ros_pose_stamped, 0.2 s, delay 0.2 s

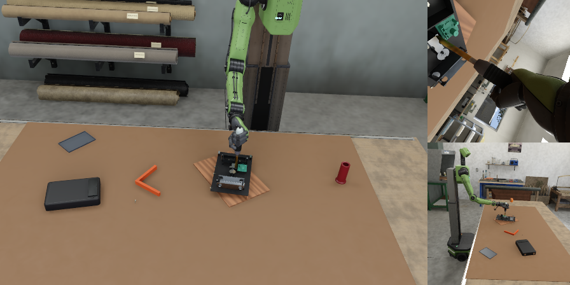R 687 -288 965, 76 -65 -8, 65 76 -4, 0, tips 35 64 103, 20 38 68, 6 37 67, -9 34 61. Base. Camera 1977 -478 1953, -80 8 -60, 6 100 4
pose: {position: {x: 0.6869, y: -0.2885, z: 0.9654}, orientation: {x: 0.242, y: 0.695, z: -0.246, w: 0.631}}
gripper: {position: 0.0000}
thumb: {thumb_x: 0.0347, thumb_y: 0.0637, thumb_z: 0.1027}
index: {index_x: 0.0200, index_y: 0.0377, index_z: 0.0676}
middle: {middle_x: 0.0056, middle_y: 0.0370, middle_z: 0.0671}
ring: {ring_x: -0.0092, ring_y: 0.0345, ring_z: 0.0606}
base: {forward: 0.0000, left: 0.0000, turn_left: 0.000}

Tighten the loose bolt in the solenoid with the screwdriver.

pose: {position: {x: 0.6848, y: -0.2877, z: 0.9703}, orientation: {x: 0.242, y: 0.694, z: -0.245, w: 0.633}}
thumb: {thumb_x: 0.0341, thumb_y: 0.0647, thumb_z: 0.1024}
index: {index_x: 0.0209, index_y: 0.0447, index_z: 0.0585}
middle: {middle_x: 0.0047, middle_y: 0.0460, middle_z: 0.0591}
ring: {ring_x: -0.0106, ring_y: 0.0436, ring_z: 0.0530}
